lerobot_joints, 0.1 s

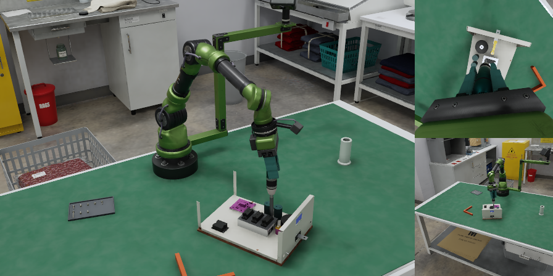R joints -17 27 -13 79 -7 80 107, 490 97 211, 12 16 -98, 78 -63 -1, 31. Camera 1417 -569 905, -79 40 -46, 47 88 -4
{"j1.pos": -16.6, "j2.pos": 26.9, "j3.pos": -12.8, "j4.pos": 79.2, "j5.pos": -7.4, "j6.pos": 79.8, "j7.pos": 107.0, "grip.pos": 33}

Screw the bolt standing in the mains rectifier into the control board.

{"j1.pos": -14.5, "j2.pos": 27.8, "j3.pos": -10.6, "j4.pos": 77.7, "j5.pos": -8.6, "j6.pos": 82.1, "j7.pos": 96.8, "grip.pos": 0}
